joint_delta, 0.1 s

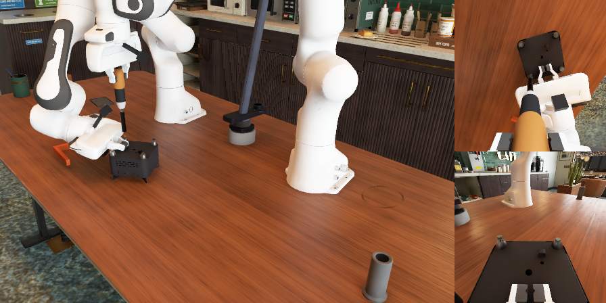R joints 2 38 15 119 59 78 26, 451 -55 855, -59 77 -25, 79 61 0, 5. L joints 31 8 21 115 -3 57 -13, 420 -94 1052, 0 0 -100, 92 39 0, 34. Camera 975 980 1368, -61 -66 -43, -74 67 1

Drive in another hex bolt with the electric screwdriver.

R502504499500499494499502 L500501500508499489501494
